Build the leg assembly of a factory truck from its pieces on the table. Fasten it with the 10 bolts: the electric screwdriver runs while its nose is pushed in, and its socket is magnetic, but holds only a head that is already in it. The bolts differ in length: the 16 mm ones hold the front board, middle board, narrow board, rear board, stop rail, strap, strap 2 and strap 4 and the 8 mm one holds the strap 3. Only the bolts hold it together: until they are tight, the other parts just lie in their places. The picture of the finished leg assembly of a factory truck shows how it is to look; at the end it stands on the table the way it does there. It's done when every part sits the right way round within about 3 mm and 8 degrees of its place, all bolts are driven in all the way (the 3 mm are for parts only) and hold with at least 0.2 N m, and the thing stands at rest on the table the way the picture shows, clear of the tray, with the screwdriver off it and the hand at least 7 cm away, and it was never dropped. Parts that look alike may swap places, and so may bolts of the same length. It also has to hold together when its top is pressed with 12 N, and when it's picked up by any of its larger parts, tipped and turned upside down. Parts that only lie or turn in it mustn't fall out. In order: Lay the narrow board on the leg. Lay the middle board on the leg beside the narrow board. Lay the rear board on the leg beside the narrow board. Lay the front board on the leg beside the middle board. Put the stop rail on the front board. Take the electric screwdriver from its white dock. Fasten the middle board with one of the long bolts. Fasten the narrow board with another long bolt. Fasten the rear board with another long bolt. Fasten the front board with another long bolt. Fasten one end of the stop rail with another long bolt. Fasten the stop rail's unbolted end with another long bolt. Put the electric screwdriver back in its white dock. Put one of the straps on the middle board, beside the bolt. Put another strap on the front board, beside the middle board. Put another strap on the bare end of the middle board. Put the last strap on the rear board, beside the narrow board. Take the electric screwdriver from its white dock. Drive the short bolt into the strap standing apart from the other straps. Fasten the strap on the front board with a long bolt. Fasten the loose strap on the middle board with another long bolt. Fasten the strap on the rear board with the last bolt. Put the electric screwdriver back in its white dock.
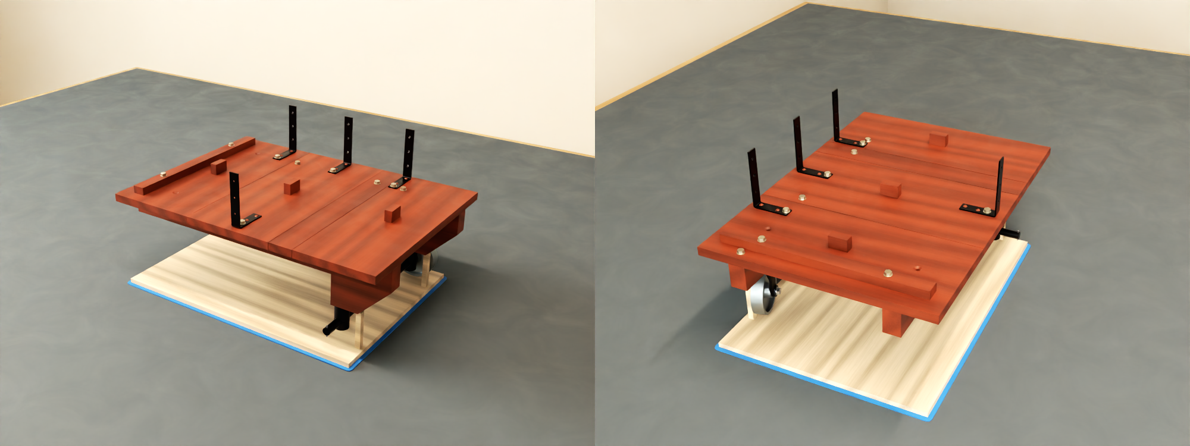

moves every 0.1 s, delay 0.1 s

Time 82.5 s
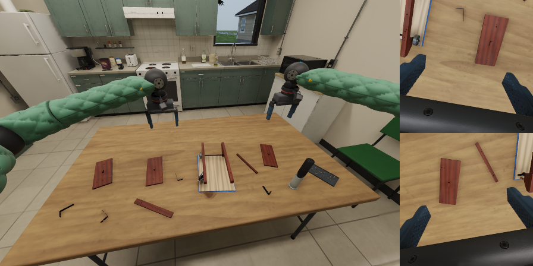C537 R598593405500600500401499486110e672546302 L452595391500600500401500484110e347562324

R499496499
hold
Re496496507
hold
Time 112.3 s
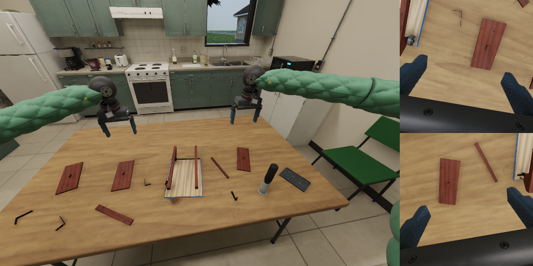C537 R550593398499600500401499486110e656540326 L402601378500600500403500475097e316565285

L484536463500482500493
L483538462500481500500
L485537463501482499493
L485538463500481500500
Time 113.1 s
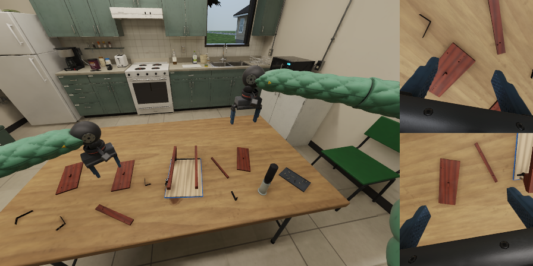C537 R550594398500600500401500486110e656540327 L390634349500600501429501429069e304572254

L486542465500481499491
L487542468500481499500
L488543471500482500497
L492543477500484500500
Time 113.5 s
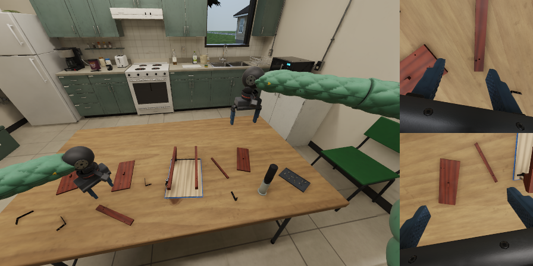C537 R550594398500600500401500485110e656541327 L384652335501600501451501413056e302575241

L495539484501486500500
L498529491500491500500
L500519496500496500500
L501508499
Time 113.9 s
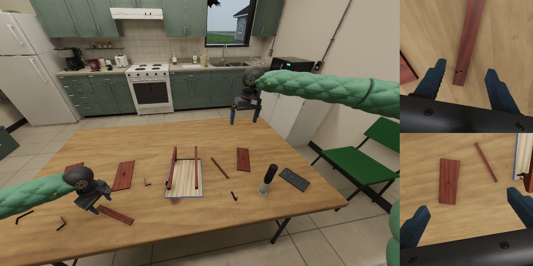C537 R550594399500600500401500485110e656541327 L382667330501600501466501406056e302578238

L500502499
hold
hold
hold
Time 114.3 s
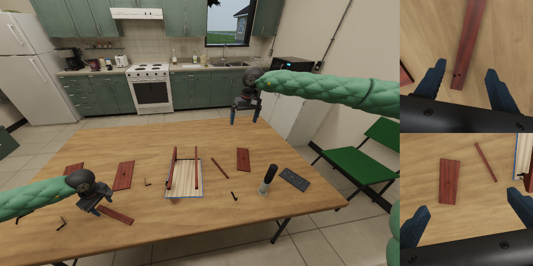C537 R550594398500600500401500486110e656541327 L382669330501600501466501406056e302578238

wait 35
L501501499500500500496
L501507500
L501514500500500500495
L502521500e503509512
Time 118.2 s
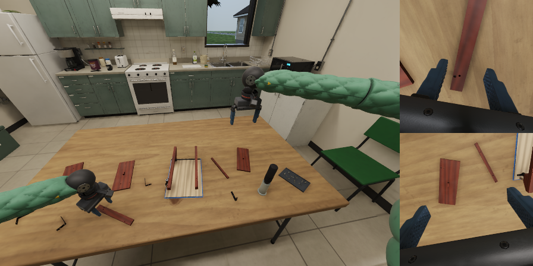C537 R550594398500600500401500486110e656541327 L382671330501600501466501406047e302580239

L502523500500500500496
L501521501
L501517500
L501513499
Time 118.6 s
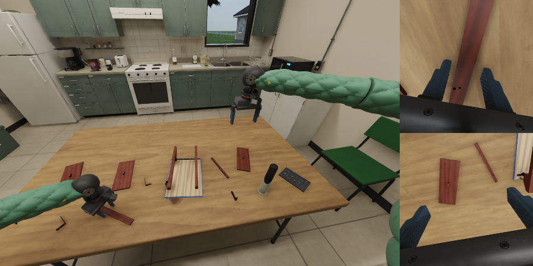C537 R550593398500600500401500485110e656540327 L383680330501600501467501406043e303582242

L501508499
hold
L501499499500500500503
L500498499500500500460
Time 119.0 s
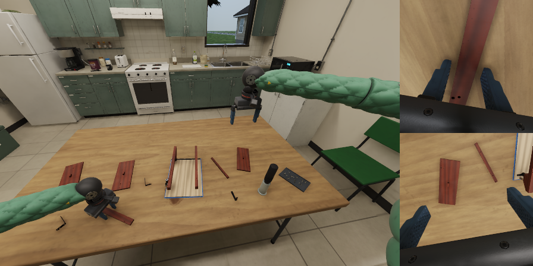C537 R550593398500600500401500486110e656540327 L383683330501600501466501406043e304583242

L500499500501500500460
L500499500501500500460
L501498499500500500466
hold
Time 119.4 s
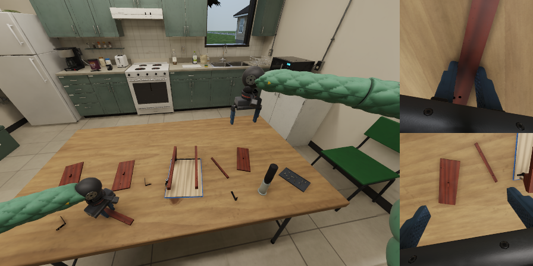C537 R550593398500600500401500486110e656540327 L383683330501600501467501406025e304583242

hold
hold
hold
hold
L500499499
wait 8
R498500499499502501500 L501495499
R494501499497504502500 L501489499
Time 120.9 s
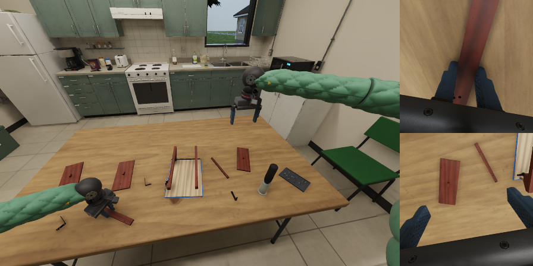C537 R550593398500600500401499486110e655541327 L383683330501600501467501406025e304583242

R487503499494508503500 L501483500502501500500
R480506500490513504500 L502477502504502498500
R472509500486518505494 L507469506509503495500
R466511499483522506500 L514462511514505492500
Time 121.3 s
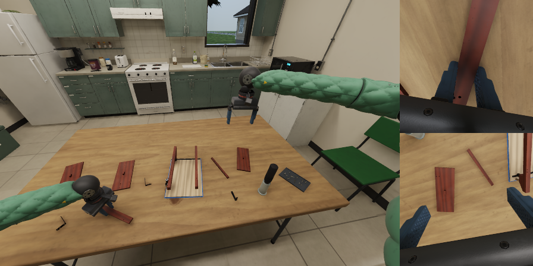C537 R544596399494599489400494500110e650542333 L383676331503600505465506407025e302579238

R461511499480524505492e470509528 L523458516519507490500
R460511499479524504500 L530459520521508490500e497490493
R459510500478524502495 L535460524522508490500
R460510501476523501500 L537460527522508490500
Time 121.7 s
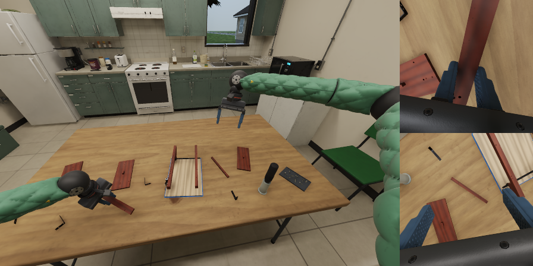C537 R528599399480592466407493536093e639544344 L393658338517594530459534416025e301573233

R460512500475522500496 L540465526522508491500
R460510500475521499500 L541465527523507491500
R461509499475519497495 L540466526523506492500
R461509498474518496500e463518523 L540465526524506492500
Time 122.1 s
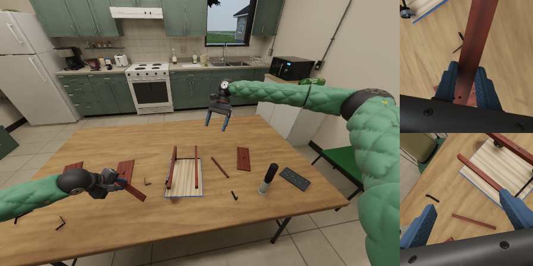C537 R511604399467576444423513562084e626551353 L409644349533577554457563436025e302576236

R462508497474517495496 L541466525524506493500
R462509497473516494500 L541466526524505493500
R468507497476513494495 L535471522521504494500
R478504497483508496500 L524480514515503496500
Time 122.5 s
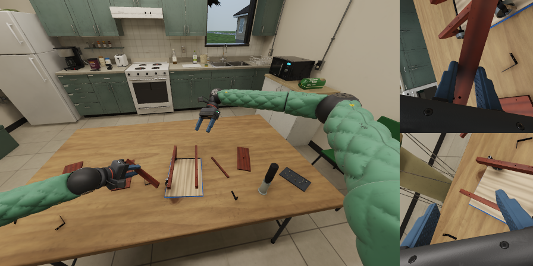C537 R494608399457554427441544568075e614558360 L425630360545552573460584464025e305585243

R487500497489505497500 L516487509510501498500
R490500496492504498500e483507507 L515489507508501498500
R489500497492503498500 L515489507508501498500e511528507
R489501498491503498500 L513489507508501499500e513541501
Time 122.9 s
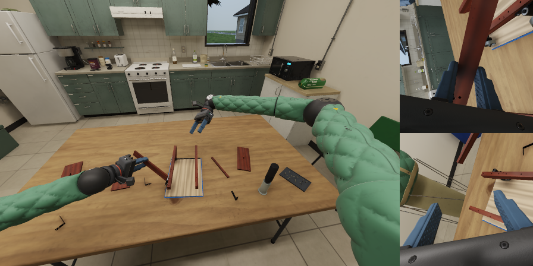C537 R488611397453543423448558563075e609563362 L432627364548540578463590477025e307594245

R489504498490504497493e482511507 L513492507507501498500e517552499
R487500497490504496500 L514486510509501498500e522555498
R485500495489503496500 L516486510510500498500e528560497
R485502494487503496500 L517485509511500498500e532563497
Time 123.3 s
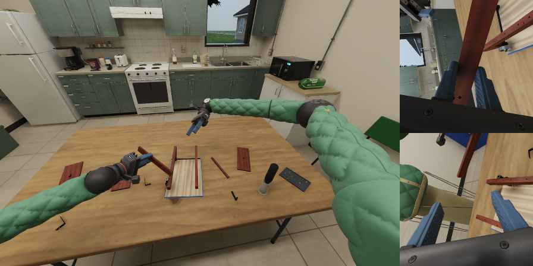C537 R482611397452534419454569557068e605564364 L437622368551529581465593489025e315614242

R485500495487504496500 L518484509511500497500e534559499
R482501492484504495496 L520483510512501497500e541562501
R477500487479504493500 L524479514515501497500e553570503
R474501481476503492500 L524480514515500497500e557567504
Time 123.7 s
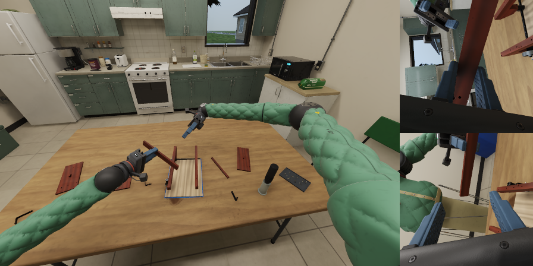C537 R475612394449519416462582542064e599569366 L445615372552514584468595504025e331640241

R476499477478502492500 L520484511512499497500e549551505
R482499477484501494500 L513489506508500498500e532530504
R489497480 L506494502
R493497485 L503497499502500500500
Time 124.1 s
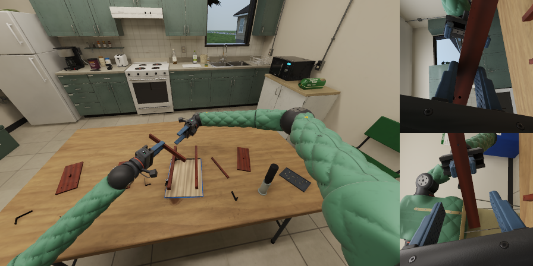C537 R465612386448501414472594518064e595574366 L451610376553500585471594518025e345655241

hold
L501499499
hold
R501499499
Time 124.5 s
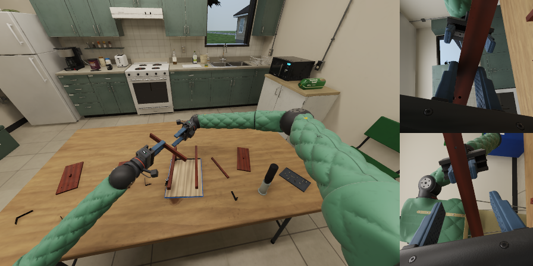C537 R464612384448501415472594518064e595574366 L451610377552499585471594519025e346655242

hold
hold
hold
hold
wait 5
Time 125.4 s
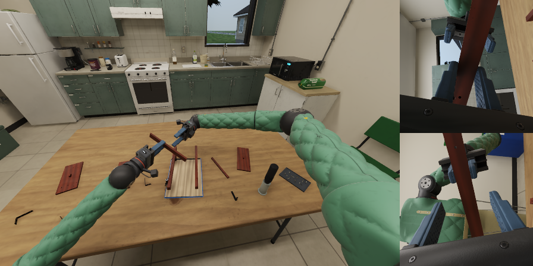C537 R464612383448501415472594518064e595574366 L451610377552499585471594519025e346655241

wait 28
R500499497500500500492
R497499493500499500500
R494499488500498500483
R491498483500497500500
R490498481501497499496
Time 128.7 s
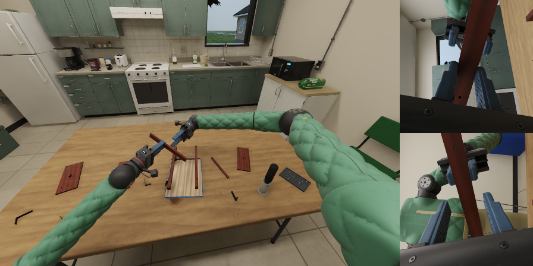C537 R461612379450501413472594517047e593574366 L451610377552499585471594519025e346655241

R491499482
R493499484
R496499488500499500500
R498498492
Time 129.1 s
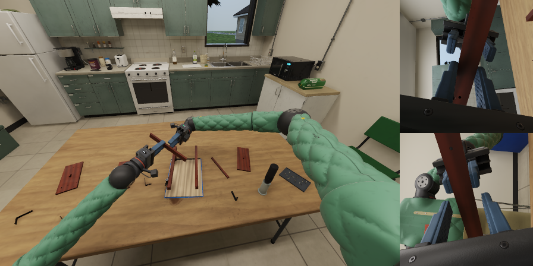C537 R458612373452502412472594518043e592574367 L451610377552499585471594519025e346655241

R499499495
R500499497500500501503
hold
R502499499500500500497
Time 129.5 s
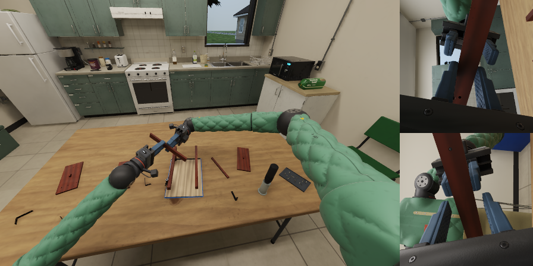C537 R457612372452502412471594517046e592575367 L451610377552499585471594519025e346655241

R502499499500500500460
R502498499500500500460
R501498499500500500473
Re494499502
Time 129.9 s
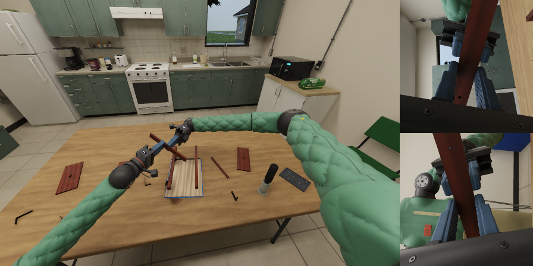C537 R457612372452502412472594517025e592575367 L451610377552499585471594519025e346655241

hold
hold
hold
hold
hold
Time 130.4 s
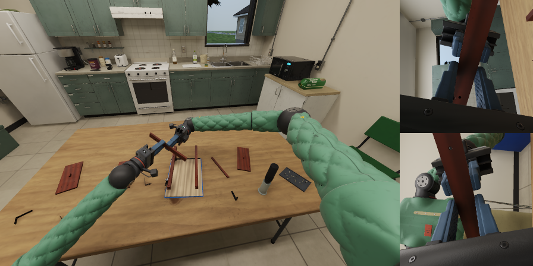C537 R457612372452502412472594517025e592573367 L451609377552499585471594519025e346655242

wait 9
L501499499500500500515
L501499499500500500513
hold
hold
L501498498
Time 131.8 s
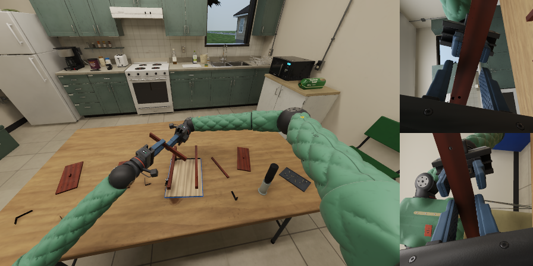C537 R457612372452502412472594517025e592573367 L451610377552499585472594519038e346655242

L498498493e501500495
L494499487e503503487
L492499483499500502500e502504483
R501500499501500500500 L491499482498500504500e498501485
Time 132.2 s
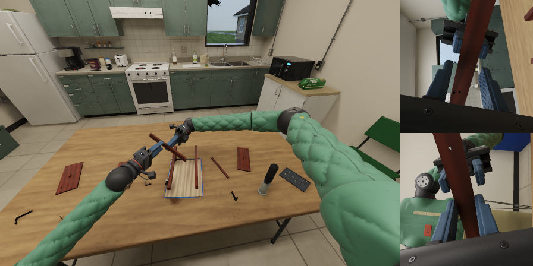C537 R457612372452502412472594517025e592574367 L449610372552500585471594518038e346656236

R502502502504500499500 L490499484496500511500e484486495
R504507505508500497500 L489501487494501518500
R507512509515500494500 L485499490491503525500
R509518512520500492500 L480499491489505528500
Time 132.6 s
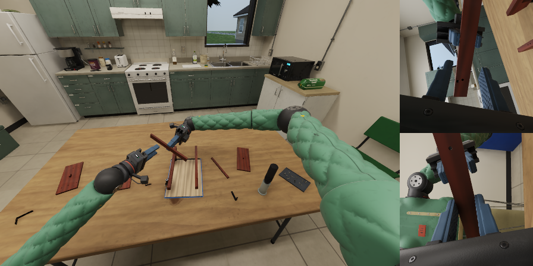C537 R458616375453514413476593528025e592570368 L444611367552519584450586512038e334644237

R510520516524499490500 L478497493488506528500e451426532
R511522517526498489500 L479496494488507527500
R512521519528498489500 L479495495488509526500
R512523519528498489500e489465503 L479494496487511525500
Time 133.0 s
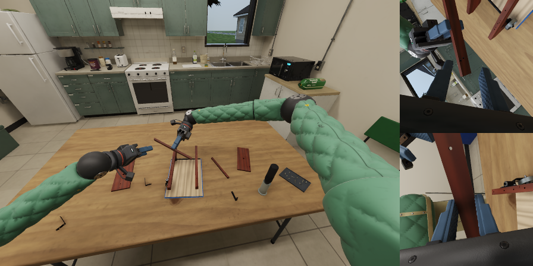C537 R463625382459550424488580559025e592557368 L434610365545551573422562506038e317616248

R513524521529498488500 L478494498486512526500e489460532
R513525522531497487500e483461502 L476493499485514526500
R514527522531497486500 L476497498484516525500
R512521524531497486500 L474491499484516524500
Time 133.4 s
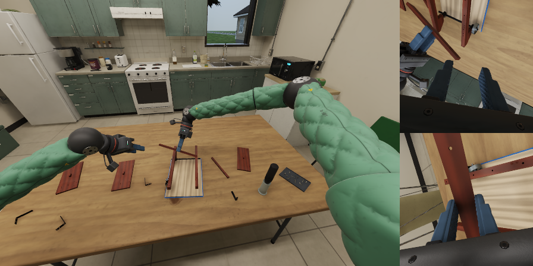C537 R467636391474583451497550586025e587539369 L424607365534578552406531514038e313599259

R513524522530496486500 L475494498483518523500
R513524520529496486500 L476495499482518522500
R511524516526497487500e469483502 L476498499481519520500
R508524512522498489500e475501504 L477502499481519519500
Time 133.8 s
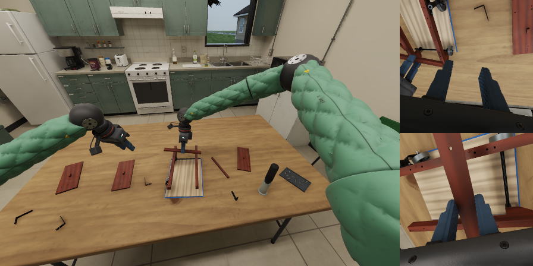C537 R472646400494599488499512599025e577525368 L413606365516596524406507534038e315591272

R505522506514498493500e487519506 L482509499482517515500e511491528
R503518502507499497500e494524506 L490515499485514512500e508487523
R502511499 L496517498490509508500e504486515
R501505497 L499516498e500487507
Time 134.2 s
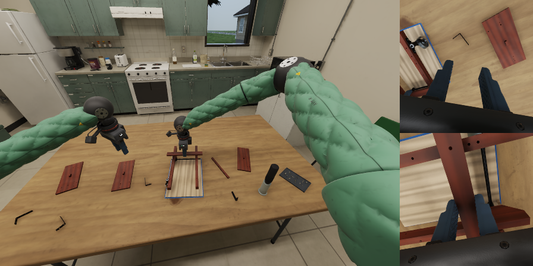C537 R474655402500600500498500600025e575530369 L408612364501600501415501552038e318585279

L500510498499501501500
Le500497502
hold
hold
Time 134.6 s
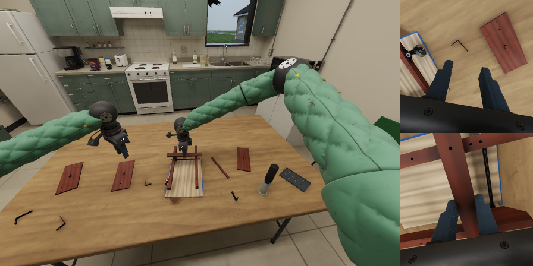C537 R473655401500600501498499600025e575530370 L407615364500600500415500553038e317582279

L502499500
hold
hold
hold
R501498499
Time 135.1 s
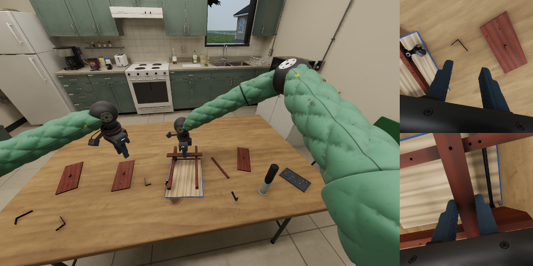C537 R473655401500600500498500600025e575530370 L407616364500600500415500553038e317582279

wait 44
R501499499
R502502499
R502503500500501499500
R502503500
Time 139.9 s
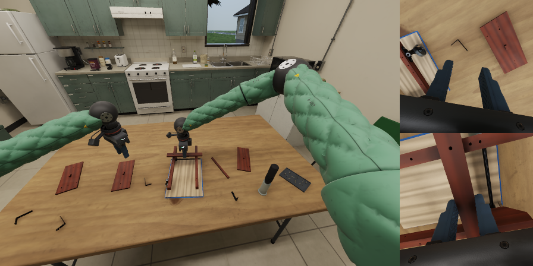C537 R474656402500600500498500600025e575531370 L407616364500600500415500553038e317582279

R501502499500500500500
R501501498
R501501499
R501501499
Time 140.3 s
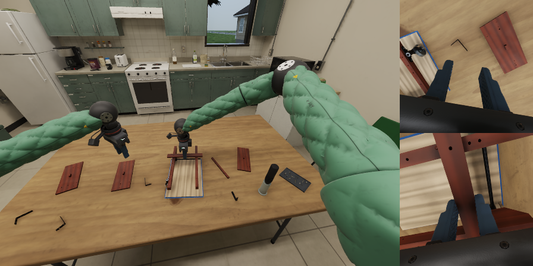C537 R474657402501600500498500600025e574532370 L407616364500600500415500553038e317582279

R501501499
R501502499
R501502499
hold
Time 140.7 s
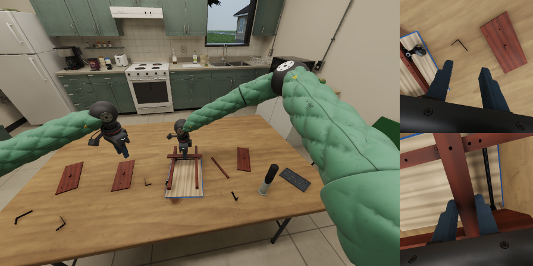C537 R474658402500600500498500600025e574532370 L407616364500600500415500553038e317582279

hold
hold
hold
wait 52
R501500499500500500515 L501499499500499500500
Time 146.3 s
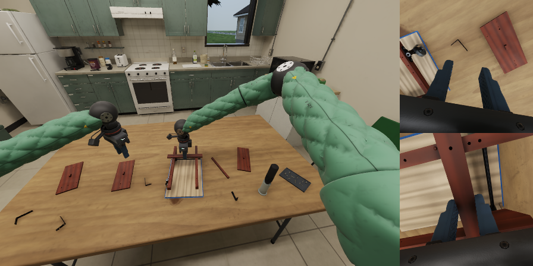C537 R474658402501600500498500600025e574532370 L407616364500600500415500553038e317582279

R501500499500500500510 L500500500500496500500
R501499499 L498502501500492500500
R501493499 L496504502500486500500
R502485499 L495506503500480500504
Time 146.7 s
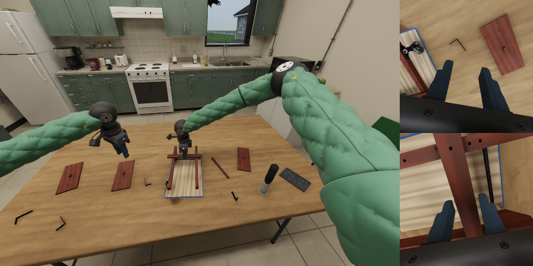C537 R474658402501600500498500600035e574532370 L406617365501600500410501543038e317583278

R503478499 L493509505500474500500
R506473499 L492510506500471500500
R514465500 L491511506500468500500
R522460502 L491510506500468501500
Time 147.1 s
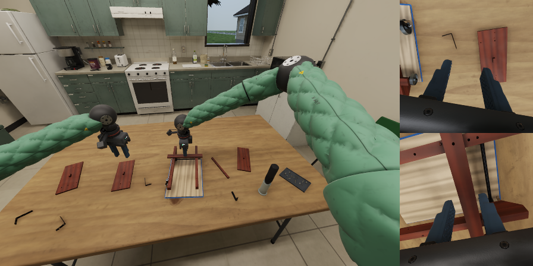C537 R476648402501600500498500600035e579526368 L403622368501600500400501503042e317585277

R530459503e527482490 L491511507500467501500
R536460504 L492511507501468500500
R539463505 L492511507501468500503
R541465505 L490511507500468500500
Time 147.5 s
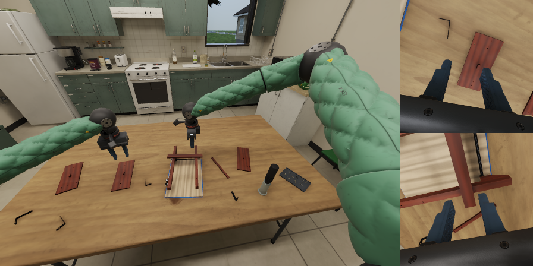C537 R490631404501600501498499600035e594517362 L398627371501600500410501457042e316588276

R542468505e533490485 L491511507500468500500
R544467506 L491511507500467500496
R544468505 L491511506500467501500
R546469504e533494482 L490511506500467501497
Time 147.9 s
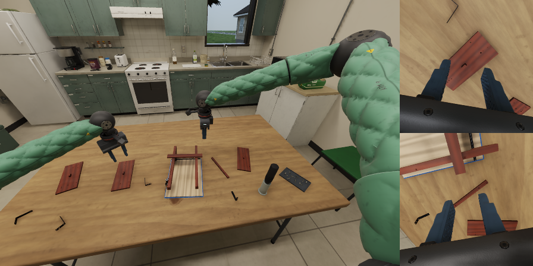C537 R507618406501600501498499600035e611511353 L394632374501600500439500421041e317591275

R546472505e536505483 L491511506500468500500
R547475505e539516484 L491512506500468500500
R550482505 L491512507500468501500
R549490505 L491511507501468501500
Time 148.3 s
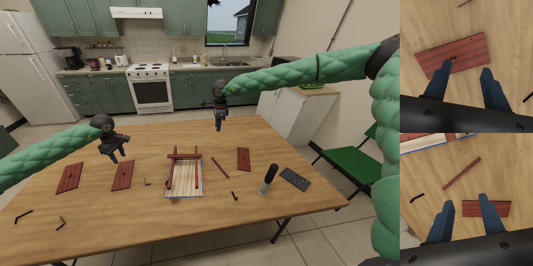C537 R526608408500600500498500600035e629514344 L389637377500600500481500402042e317594274

R536505504 L491512506501468500504
R522519502 L491512505500468500500
R509522500 L491512506500468500497
R502516500e493507508 L491513506500468500500
